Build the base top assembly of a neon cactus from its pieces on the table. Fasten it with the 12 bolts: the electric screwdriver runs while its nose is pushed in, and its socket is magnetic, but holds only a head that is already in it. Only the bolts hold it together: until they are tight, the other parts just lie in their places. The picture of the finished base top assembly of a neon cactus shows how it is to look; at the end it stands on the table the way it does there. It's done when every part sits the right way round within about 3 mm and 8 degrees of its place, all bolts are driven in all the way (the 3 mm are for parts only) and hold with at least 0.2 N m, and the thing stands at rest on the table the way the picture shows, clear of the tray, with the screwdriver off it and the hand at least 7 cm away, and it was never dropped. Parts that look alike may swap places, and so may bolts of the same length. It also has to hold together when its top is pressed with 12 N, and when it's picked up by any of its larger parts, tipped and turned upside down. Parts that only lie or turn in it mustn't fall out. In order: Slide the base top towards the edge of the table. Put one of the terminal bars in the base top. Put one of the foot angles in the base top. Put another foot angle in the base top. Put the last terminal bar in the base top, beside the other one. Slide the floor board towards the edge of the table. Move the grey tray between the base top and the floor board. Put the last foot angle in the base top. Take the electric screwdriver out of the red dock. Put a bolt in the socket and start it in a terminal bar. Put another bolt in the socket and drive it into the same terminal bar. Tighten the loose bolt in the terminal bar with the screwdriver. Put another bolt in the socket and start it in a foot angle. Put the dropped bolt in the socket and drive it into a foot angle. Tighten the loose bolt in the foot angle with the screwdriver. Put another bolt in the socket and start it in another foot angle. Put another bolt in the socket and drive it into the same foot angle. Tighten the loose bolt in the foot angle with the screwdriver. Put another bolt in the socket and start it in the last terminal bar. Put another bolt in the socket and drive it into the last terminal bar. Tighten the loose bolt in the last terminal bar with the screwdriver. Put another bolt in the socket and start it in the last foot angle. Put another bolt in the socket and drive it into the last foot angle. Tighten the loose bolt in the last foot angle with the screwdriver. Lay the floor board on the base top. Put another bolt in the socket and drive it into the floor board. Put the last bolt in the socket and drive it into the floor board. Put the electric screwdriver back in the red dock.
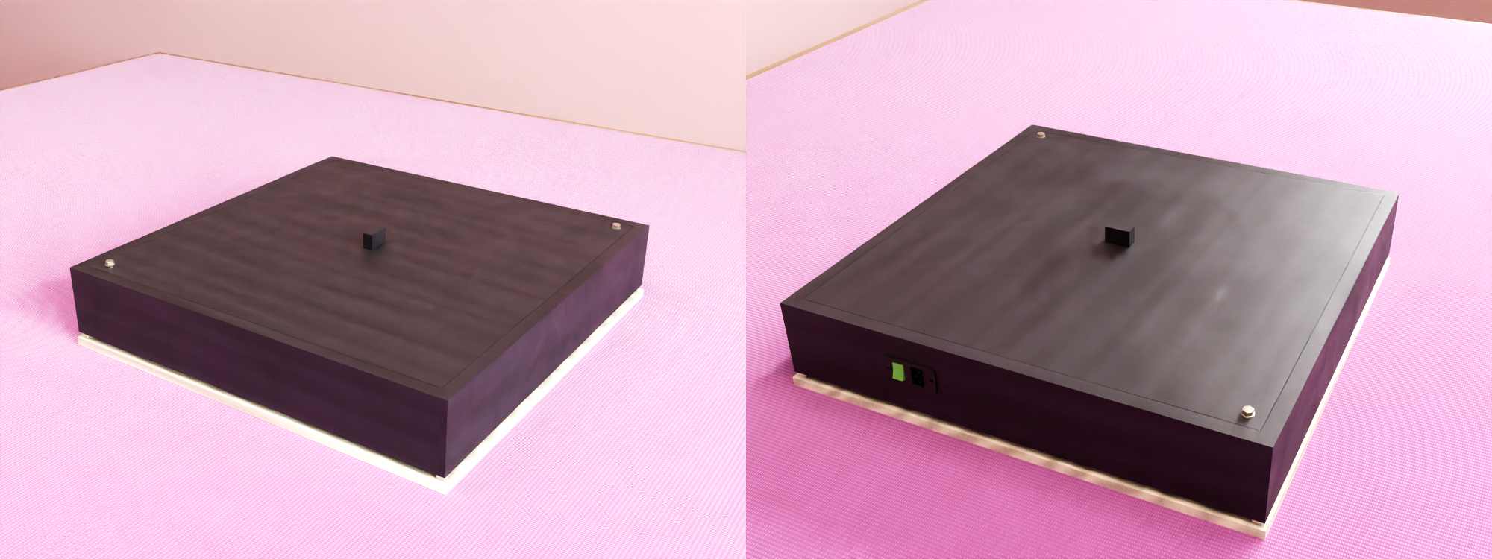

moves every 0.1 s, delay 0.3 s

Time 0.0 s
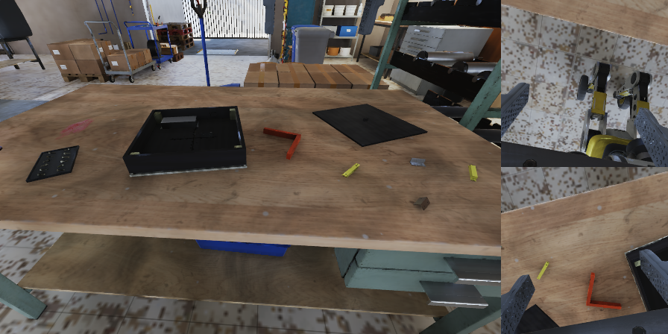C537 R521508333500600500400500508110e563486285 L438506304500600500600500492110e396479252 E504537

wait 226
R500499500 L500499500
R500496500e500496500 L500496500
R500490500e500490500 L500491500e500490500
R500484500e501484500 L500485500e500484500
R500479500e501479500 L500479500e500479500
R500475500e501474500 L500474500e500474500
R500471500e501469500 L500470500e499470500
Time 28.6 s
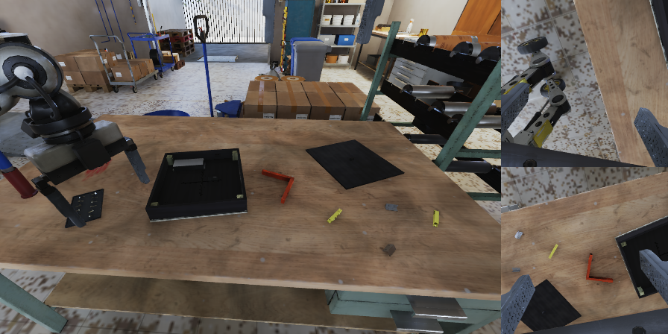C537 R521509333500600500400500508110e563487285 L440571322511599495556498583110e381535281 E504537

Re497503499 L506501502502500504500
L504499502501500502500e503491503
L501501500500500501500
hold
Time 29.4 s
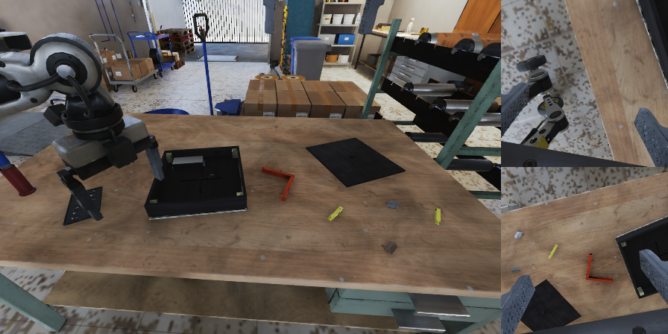C537 R521508333500600500400500508110e563486285 L445570323500600500557500582110e385529285 E504537

B511500500
B526500500
B542500500
B552500500
B556500500
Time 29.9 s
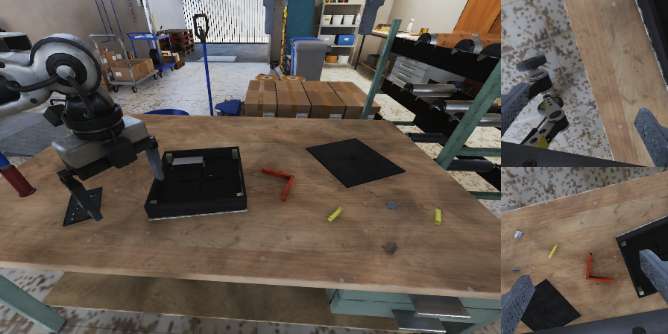C537 R521508333500600501400500508110e563486288 L445570323500600500557500582110e385529288 E504537

B554500500
B546500500
B532500500
B516500500
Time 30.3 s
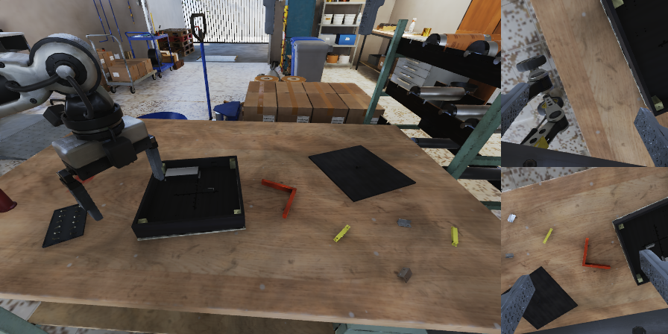C537 R521508333500600500400500508110e563486288 L445570323500600500557500582110e385529288 E504537

hold
hold
hold
hold
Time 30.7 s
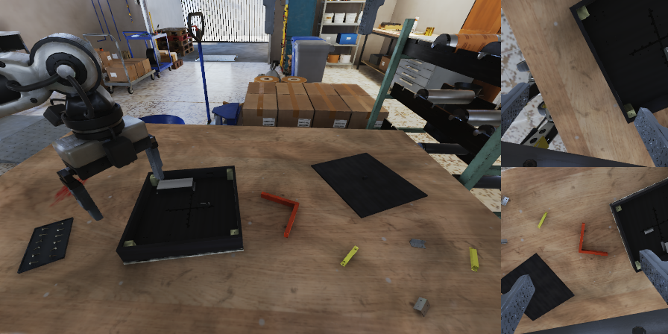C537 R521508333500600500400500508110e563486284 L445570323500600499557500582110e385529285 E504537

hold
hold
hold
hold
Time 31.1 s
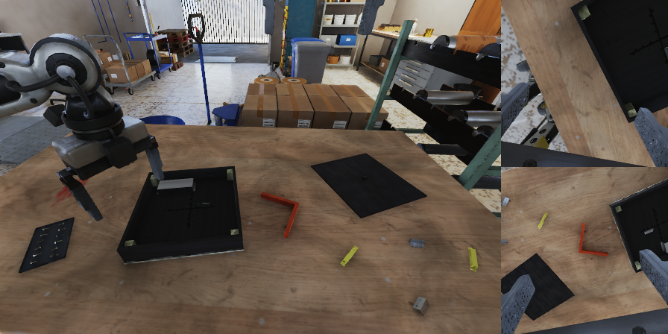C537 R521508333500600500400500508110e563486285 L445570323500600500557500582110e385529285 E504537

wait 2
E497505
E485522
E470543
E462554
E469544
hold
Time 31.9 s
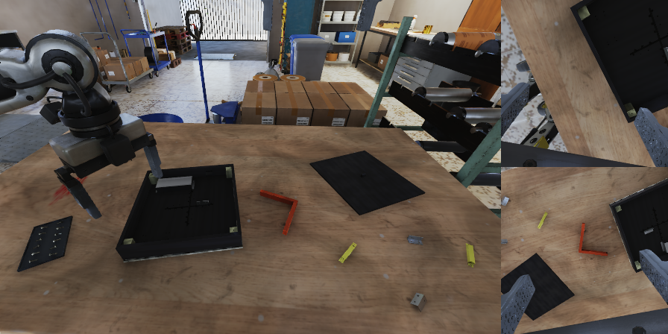C539 R517507334500600500400500505110e561485287 L442569322500600500555500584110e383529282 E502540

hold
hold
hold
hold
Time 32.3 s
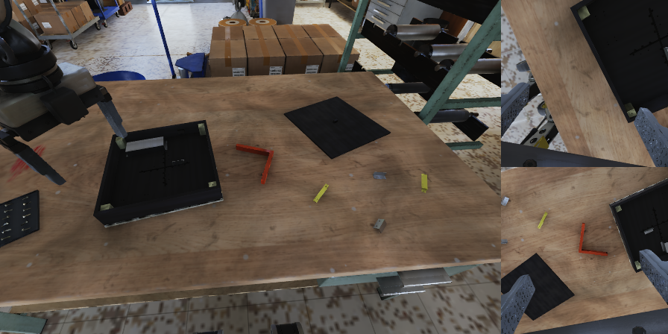C549 R505504337500600500400500493110e554482296 L431566316500600500544500590110e378525269 E495550

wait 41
R502503500500501500500 L501503501
R505510501500502500500e510499498 L502508502500498500500
R510520502500504500491 L505518505500494500483
R515531501500507500500e529505502 L508530508500487500500
R519540501500509500494 L510539510500480500464
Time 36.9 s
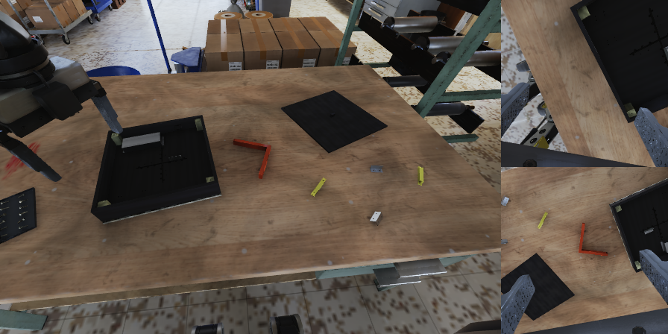C550 R505505337500600500400500493110e556482296 L431567316500600500543500590110e378526269 E495550

R521545501500510500500 L511543510500475500500
R522546501500511500493 L511545510500473500480
R523545502500511500500e530514501 L511545512501473500500
R523545502500510501493 L510545512501475500488
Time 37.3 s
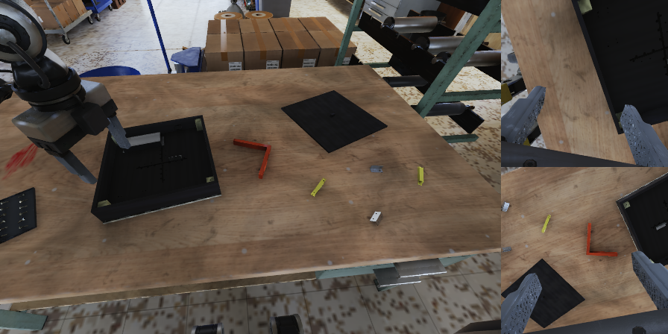C550 R511519338500600500400500504095e569486297 L435580319500600499522500598073e380531273 E495550

R523545502500510500500 L508545510500479500500
R522546502499510500494 L506539508500485500500
R522546502499510500500e521516499 L504528504501492500500
R522545501500511500493 L502517502
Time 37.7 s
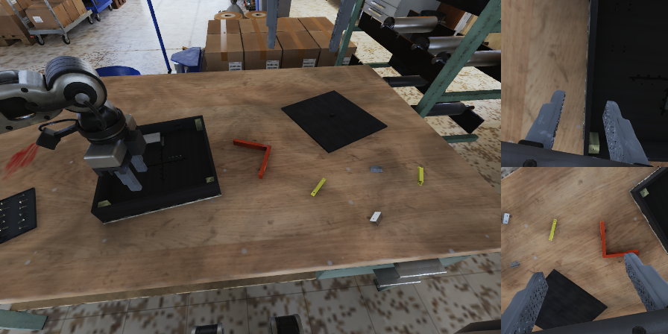C550 R522541339500600501402500521081e582493298 L439602324500600499481501598040e385539278 E495550

R523544501501511500500
R523545502500510500493
R522546503500510500500
R522546502500510500494e513517498
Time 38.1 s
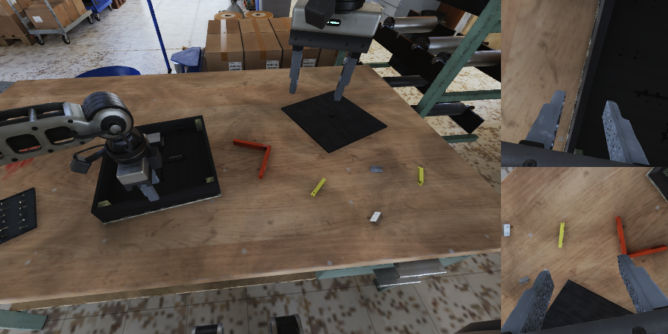C550 R532561339500600500407500536068e590501297 L441611326500600500474500596040e386543280 E495550

R522547501500510500500
R522546501500511500493
R522544502500511500500 L500500500
R519544502500509500496
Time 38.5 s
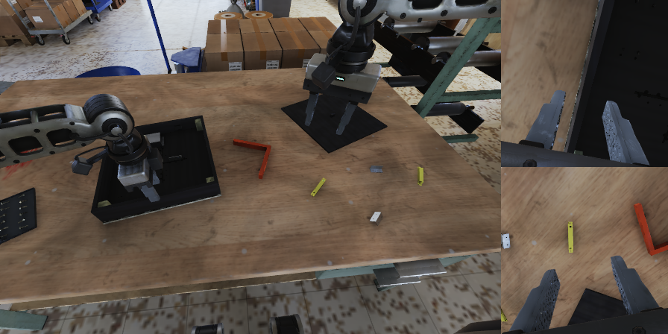C550 R540578340500600500412500548055e596508296 L441610326500600500474500597040e386543279 E495550

R513547501500507500500
R507548500500505500500e501527505
R503548500
R502542501501501500500
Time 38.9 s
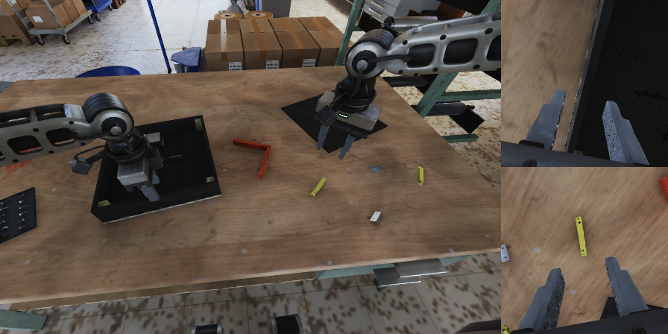C550 R549600340500600500421500561044e599517297 L441610326500600500474500597040e386543279 E495550

R500530500
R500518499
hold
hold
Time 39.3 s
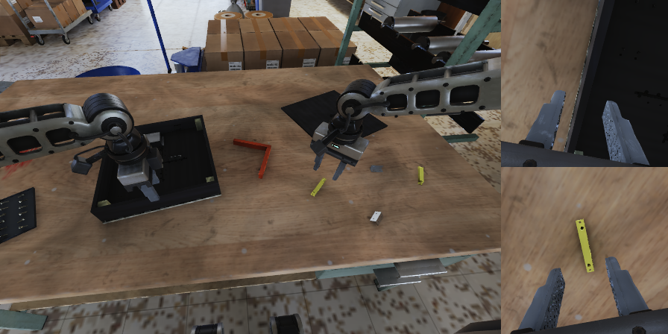C550 R550617340500600500422500563044e598527300 L441610326500600500474500597040e386543279 E495550

hold
R500500500
hold
hold
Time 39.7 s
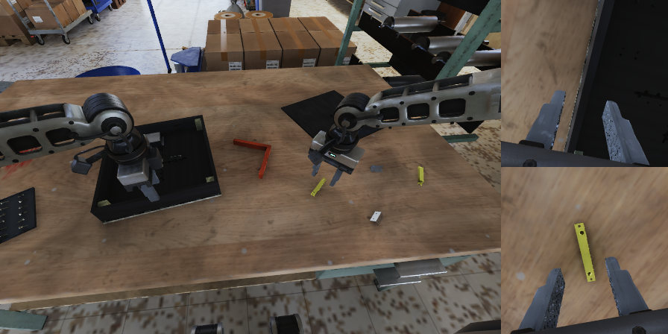C550 R550620340500600500422500563044e598528300 L441610326500600500474500597040e386543279 E495550

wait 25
L500500500500500500495
L500503500
L500508500500500500496
L499512500
L499515500
L500515500e503503502
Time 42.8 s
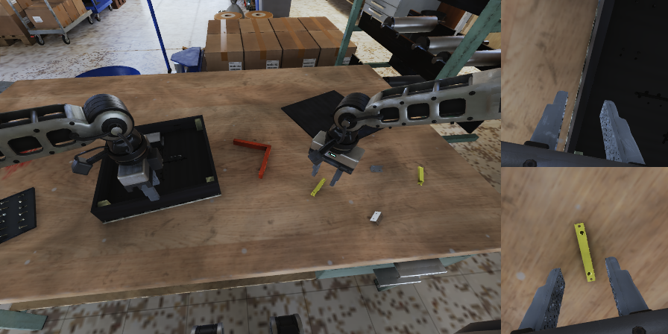C550 R550620340500600500422500563044e598528300 L441612326500600500474500597032e386544279 E495550

L500514501
L500511501500500500500
L500510499
hold
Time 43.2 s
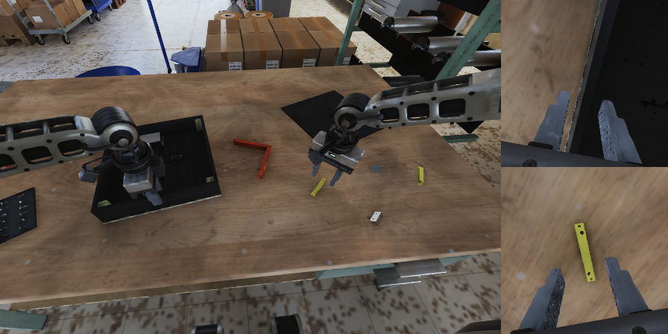C550 R550620340500600500422500563044e597528300 L440619326500600500474500597032e387546280 E495550

L500502500
L500500501500500500468
hold
hold
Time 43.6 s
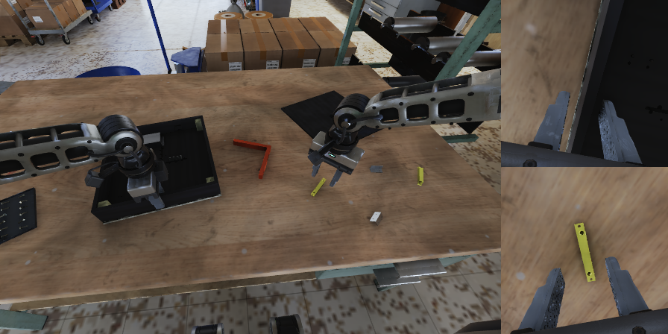C550 R550620340500600500422500563044e597528300 L440621326500600500474500597032e388547280 E495550

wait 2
L500500498
L501499495
L502499490
L504499484
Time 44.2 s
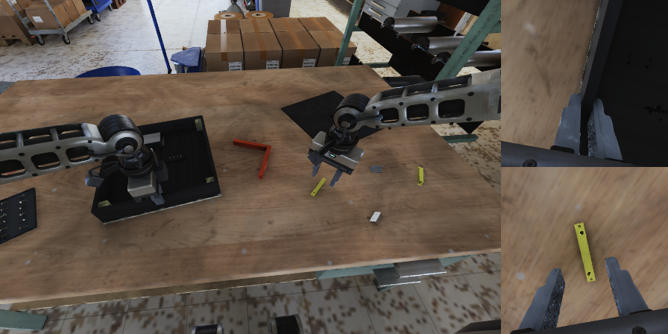C550 R550620340500600500422500563044e598528300 L440621326500600500474500596009e388547280 E495550

L507499478
L508499475
L509499472
L509499469
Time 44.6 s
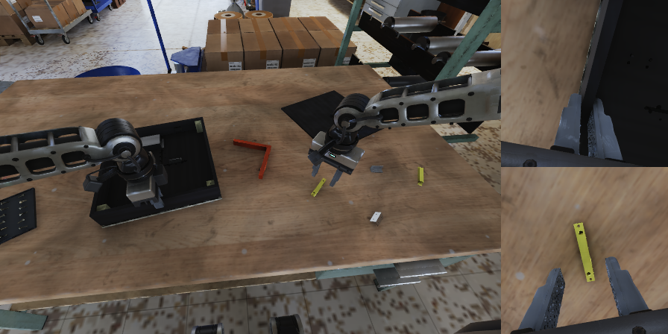C550 R550620340500600500422500563044e598528300 L442621321500600500474500596009e386547278 E495550

L511499468
L511500468
L511499468
L510499467
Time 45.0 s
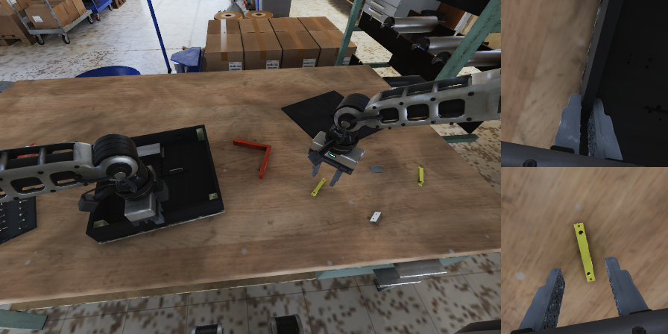C550 R550620340500600500422500563044e598528300 L445621309500600500473500596009e384548275 E495550

L510498468
L510498471e499501498
L509498476
L507498481
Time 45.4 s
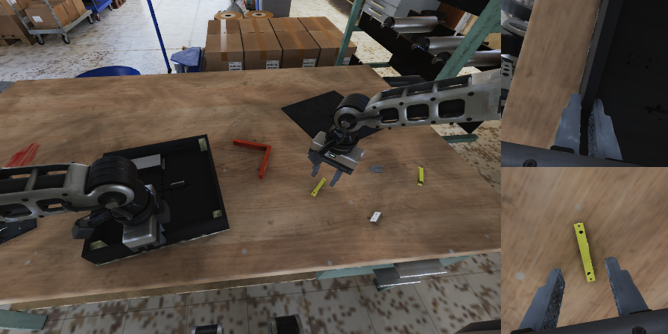C550 R550620340500600500422500563044e598528300 L448621297500600500473500596009e383549272 E495550

L505498486
L504498490
L502498493
hold
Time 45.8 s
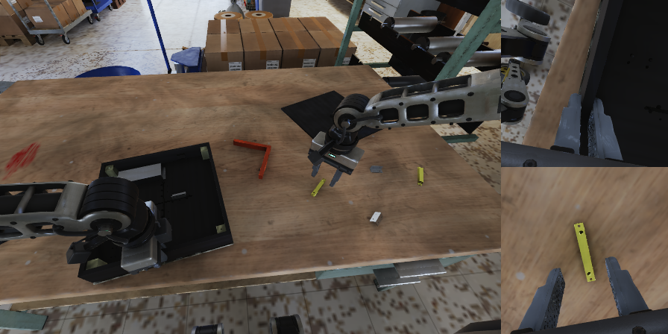C550 R550620340500600500422500563044e598528300 L451621290500600500473500596009e383550272 E495550

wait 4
L501499498
L501499499
hold
L500500500500500500523
hold
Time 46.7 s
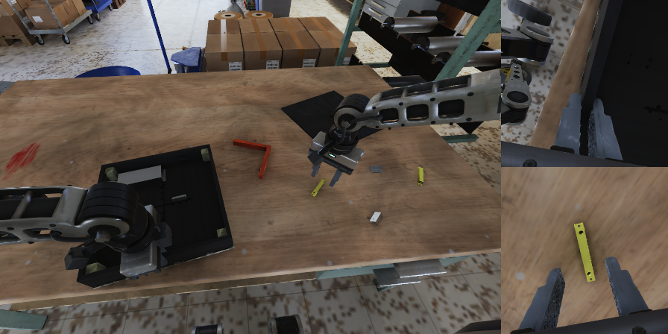C550 R550620340500600500422500563044e598528300 L451621289500600500473500596009e383551272 E495550

hold
L500500500
L500499500
L500496500
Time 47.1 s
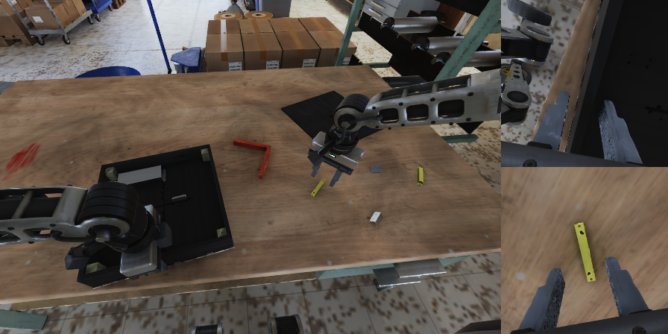C550 R550620340500600500422500563044e597528300 L451621289500600500473500596032e383551272 E495550

L500491500
L500486499
L500482499
L500480499
L501478500
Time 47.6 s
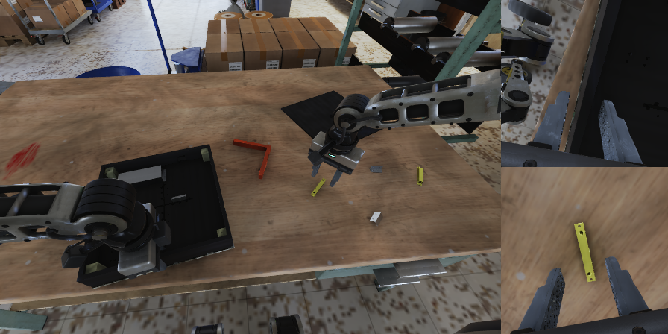C550 R550620340500600500422500563044e597528300 L451617288500600500473500596032e382549272 E495550

L500476500
L500476500
L499480500
L500487500
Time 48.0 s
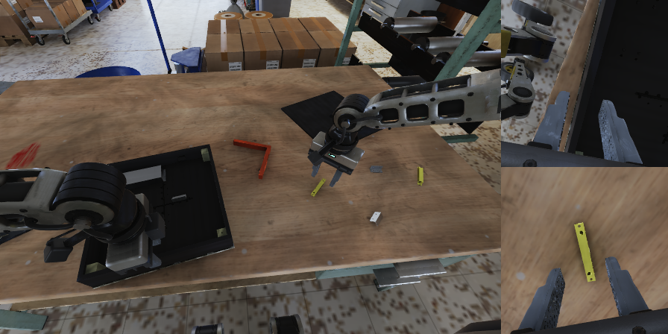C550 R550620340500600500422500563044e597528300 L451607288500600500473500596032e381545272 E495550

L500494500
hold
hold
hold
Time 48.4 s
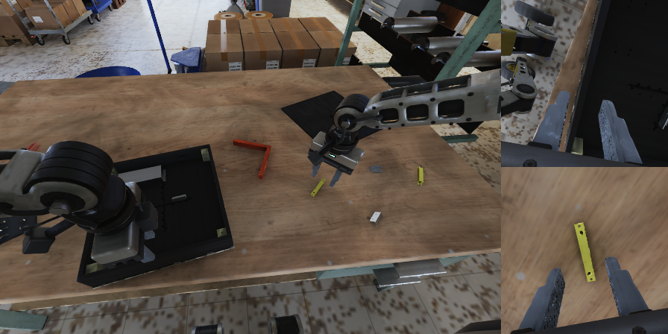C550 R550620340500600500422500563044e597528300 L451602288500600500473500596032e381543272 E495550

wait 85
R500500500500500500491
R499503500
R498508499500501500485
R498513499
R498516499500501500500
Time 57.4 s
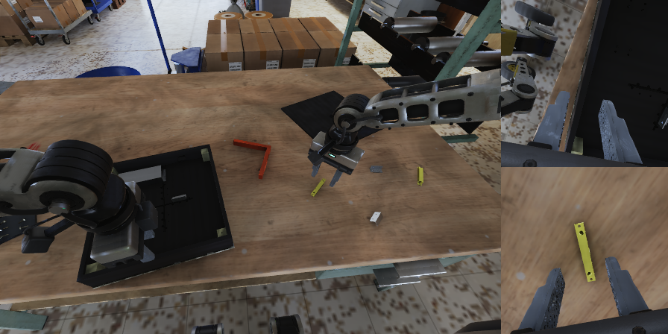C550 R550620340500600500422500563035e597528300 L451602288500600500473500596032e381543272 E495550

R499515499
R500514499
R500511500
R499509500
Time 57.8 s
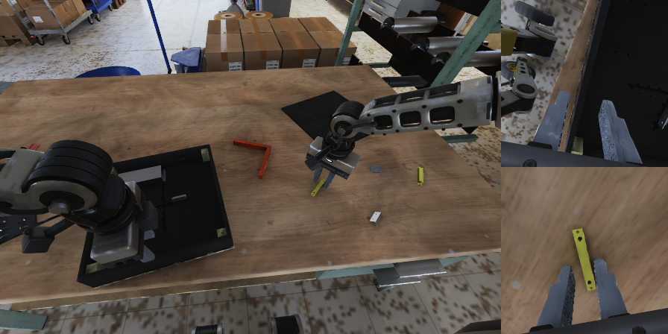C550 R549626339500600500423500564022e596532301 L451602288500600500473500596032e381543272 E495550

R499506500
R500504500
R500502500
hold
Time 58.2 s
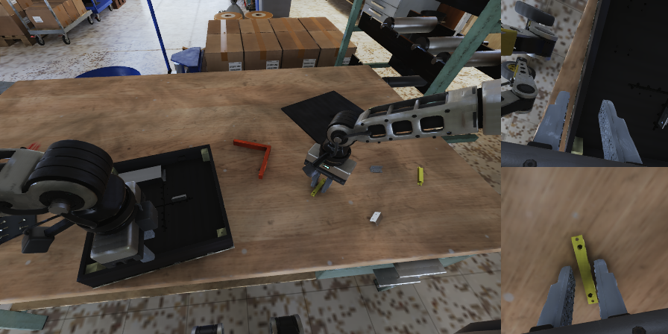C550 R549631339500600500423500564022e595534302 L451602288500600500473500596032e381543272 E495550

R500500500
R500500500500500500478
hold
hold
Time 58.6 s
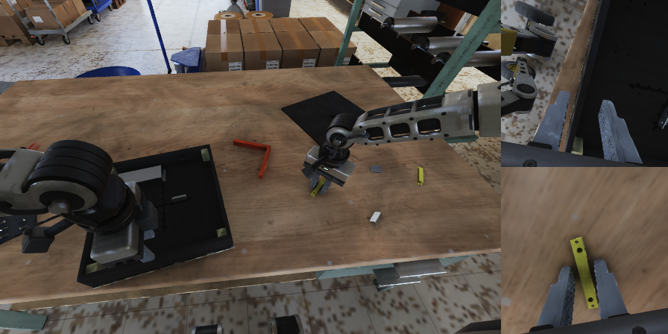C550 R549631339500600500423500564022e594534302 L451602288500600500473500596032e381543272 E495550

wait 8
R500499500 L500499500
R500492500 L500493500500500499500
R499483500 L501485501500499498504e497489498
R498469500499501504500 L503475504500496492500
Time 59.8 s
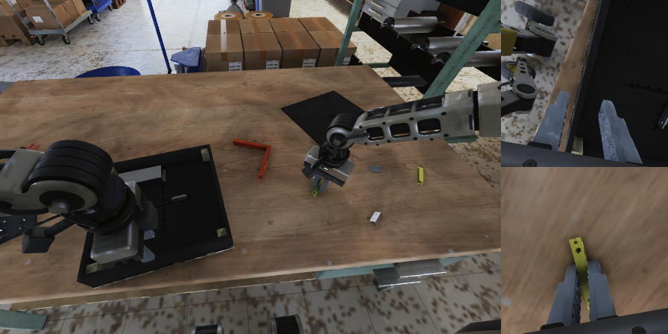C550 R549631339500600500423500564009e594534302 L451602288500600500473500596032e381543272 E495550

R497458500499502509500 L506470508500492486507
R492455498498503516500 L511473513499489478500
R485457497497504522500 L515477520499486473507
R474462495496504526500 L516481524497485470500
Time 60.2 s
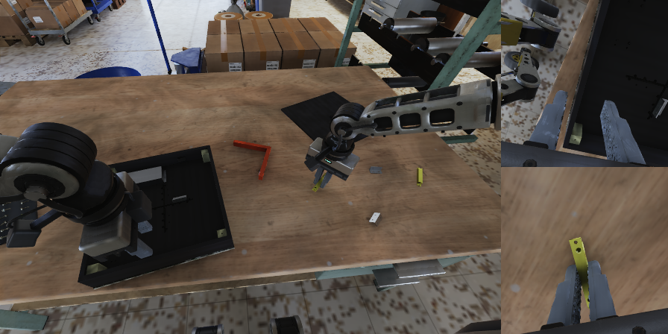C550 R548620339494600500424495565009e599529299 L452594290511599500468504595043e377538268 E495550

R464465493495504528500 L516481526496485469507
R457467491494504528500 L515481528494486469500
R455467492495504528500 L515480528493487469506
R455468492495504528500 L514479528492488469500
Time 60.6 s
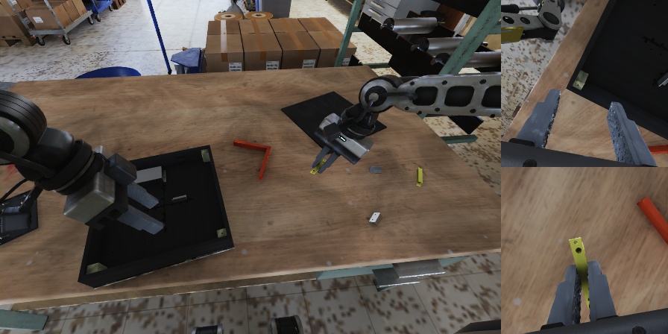C550 R536601337454589496436470571009e608529291 L460583301555583503454528584057e372538257 E495550

R455467491494504528500e501512499 L514478527491489468507
R456467491493503528500 L514478527489491468500e504516506
R458467491493502528500 L513477528488492468510
R459465492493502528500 L513476528488494469500
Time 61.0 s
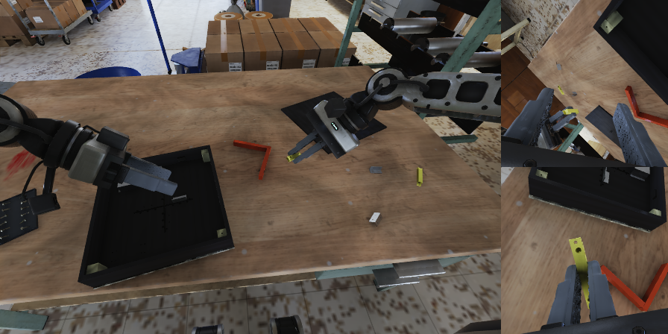C550 R516586334423563494456454577009e609532289 L466573312586551505461560570070e372541254 E495550

R459466492493502528500 L515479525488496470500
R459465492493502527500 L520483521490497476500
R463467492493501526500 L525488515493498483500
R473474493495501520500 L524493508496499491500
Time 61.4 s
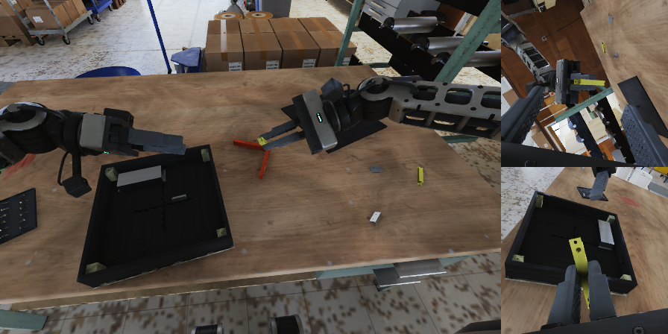C550 R501573331405532492476448582009e607542290 L471565323599515506484581556080e376551260 E495550

R483483496497501513500 L520497503
R491491498498500507500 L511499501
L504500500
R500501500500500500500
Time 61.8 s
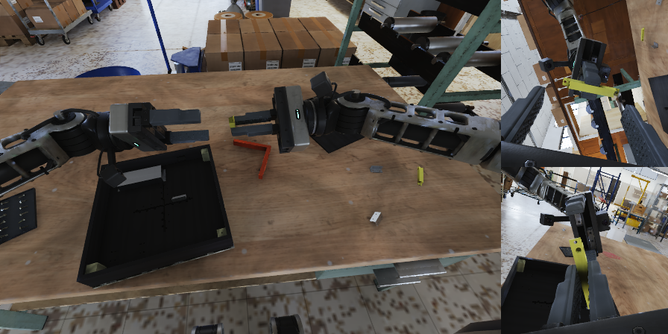C550 R488562328400501492493450586009e602553292 L482562327600500508496587549080e382558266 E495550

hold
hold
hold
hold
hold
